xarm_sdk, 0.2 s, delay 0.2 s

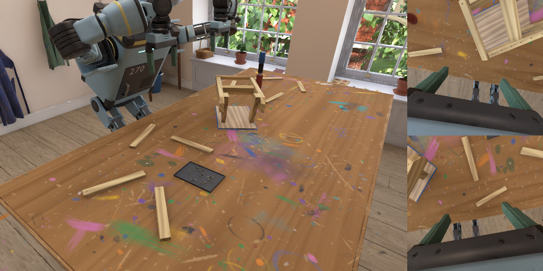R 455 -213 296, 1 1 -100, 0 -100 -1, 110. L 429 218 297, 0 0 -100, 0 -100 0, 110. Base. Camera 1138 -921 563, -49 71 -50, 81 58 2
right.set_servo_cartesian([454.8, -213.4, 295.6, -179.5, -0.4, -0.1])
right.set_gripper_position(850)
left.set_servo_cartesian([429.3, 217.8, 296.5, 179.7, -0.2, -0.1])
left.set_gripper_position(850)
base.move(0.0, 0.0, 0.0)

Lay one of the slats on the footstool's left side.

right.set_servo_cartesian([438.2, -239.5, 281.2, -179.6, -0.2, -0.2])
left.set_servo_cartesian([429.2, 218.0, 296.8, 179.8, -0.2, 0.0])
